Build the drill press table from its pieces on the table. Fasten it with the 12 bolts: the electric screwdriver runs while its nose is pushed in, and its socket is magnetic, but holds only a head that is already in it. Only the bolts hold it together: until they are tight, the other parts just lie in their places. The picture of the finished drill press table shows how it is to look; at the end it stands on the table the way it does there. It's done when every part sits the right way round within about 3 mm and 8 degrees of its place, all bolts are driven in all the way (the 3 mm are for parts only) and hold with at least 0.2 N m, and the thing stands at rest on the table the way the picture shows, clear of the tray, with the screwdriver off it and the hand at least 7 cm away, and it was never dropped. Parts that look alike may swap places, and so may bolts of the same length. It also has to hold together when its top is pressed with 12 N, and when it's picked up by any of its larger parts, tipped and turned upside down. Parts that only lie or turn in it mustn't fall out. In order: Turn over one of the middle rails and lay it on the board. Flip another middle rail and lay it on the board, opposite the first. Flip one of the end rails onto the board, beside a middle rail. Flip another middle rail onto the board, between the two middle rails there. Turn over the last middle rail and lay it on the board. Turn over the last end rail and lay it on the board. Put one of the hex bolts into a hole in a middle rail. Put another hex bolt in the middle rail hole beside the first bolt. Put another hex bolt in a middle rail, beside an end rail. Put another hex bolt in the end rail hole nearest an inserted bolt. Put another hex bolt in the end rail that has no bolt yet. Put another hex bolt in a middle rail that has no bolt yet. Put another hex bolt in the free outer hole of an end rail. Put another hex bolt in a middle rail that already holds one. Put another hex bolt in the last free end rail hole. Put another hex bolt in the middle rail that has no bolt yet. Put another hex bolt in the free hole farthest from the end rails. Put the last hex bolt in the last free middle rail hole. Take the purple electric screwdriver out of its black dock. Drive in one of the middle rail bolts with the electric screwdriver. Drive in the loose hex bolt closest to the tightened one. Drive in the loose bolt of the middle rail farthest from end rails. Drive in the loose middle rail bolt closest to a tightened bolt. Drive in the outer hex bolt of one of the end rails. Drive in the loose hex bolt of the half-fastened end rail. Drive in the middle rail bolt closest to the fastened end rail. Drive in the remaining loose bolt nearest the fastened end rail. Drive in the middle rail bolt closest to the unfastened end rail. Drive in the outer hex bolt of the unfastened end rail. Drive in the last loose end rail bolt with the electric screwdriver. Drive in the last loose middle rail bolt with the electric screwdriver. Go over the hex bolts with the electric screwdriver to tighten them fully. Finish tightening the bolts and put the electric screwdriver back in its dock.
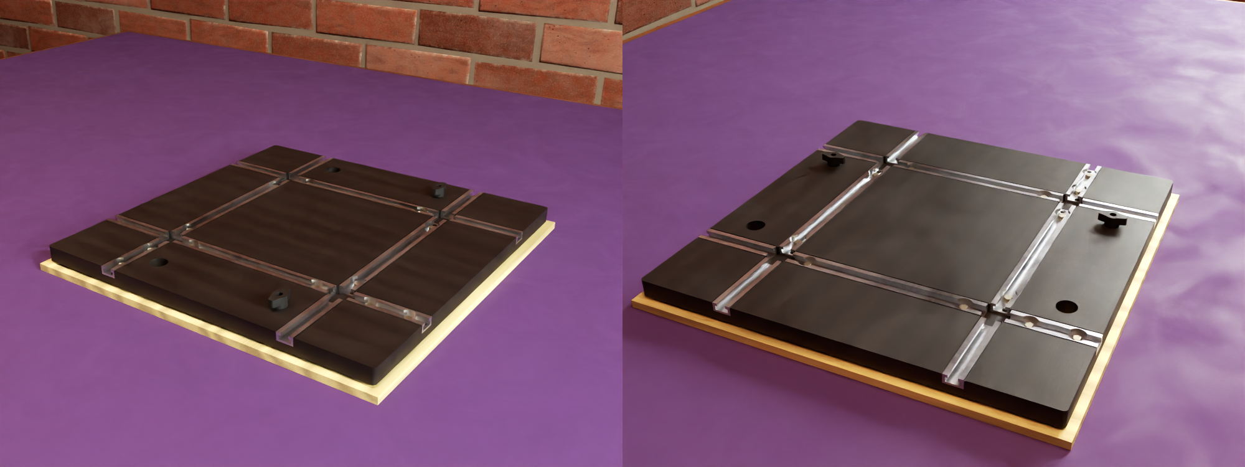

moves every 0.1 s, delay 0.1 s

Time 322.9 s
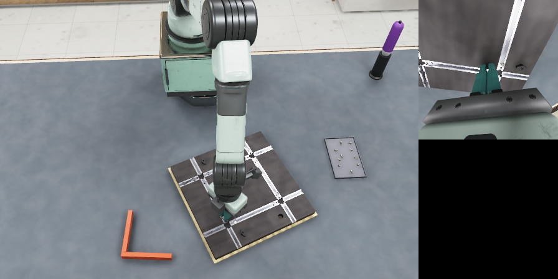C554 R510759379501600501571500430005e508633424

R500502500
R501502500
hold
R500502500
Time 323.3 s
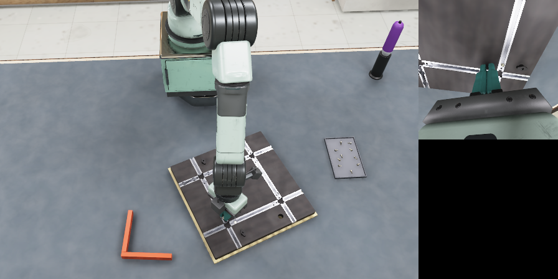C554 R510760379500600501571500430005e508633424

hold
hold
hold
hold
hold
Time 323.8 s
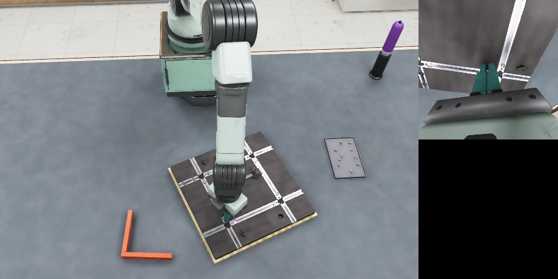C554 R510760379501600501571500430005e508633424

hold
R500500500499500500517
hold
hold
hold
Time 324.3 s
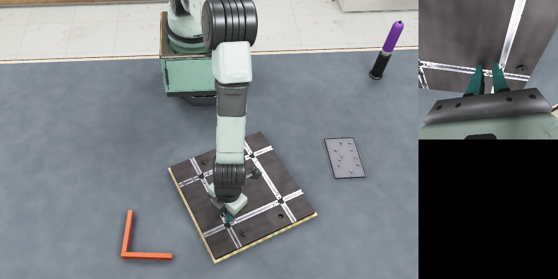C554 R510760379501600500571499430022e508633424

hold
hold
hold
hold
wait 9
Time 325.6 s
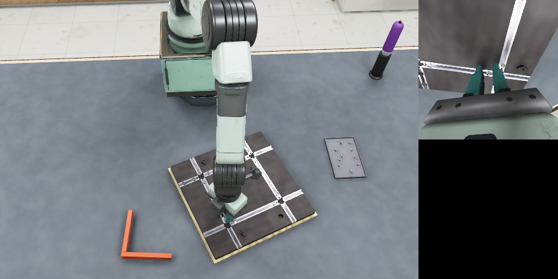C554 R510760379501600500571499430022e508633424

hold
hold
hold
hold
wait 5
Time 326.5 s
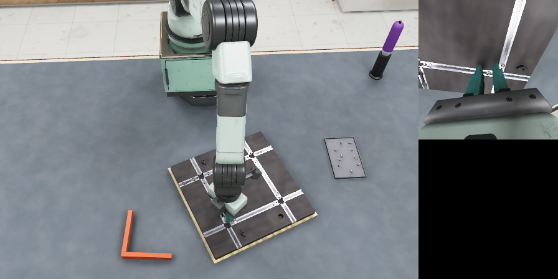C554 R510760379501600500571499430022e508633424

hold
hold
hold
hold
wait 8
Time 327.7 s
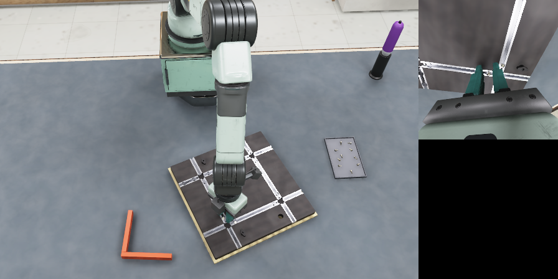C554 R510760379501600500571499430022e508633424

hold
hold
hold
hold
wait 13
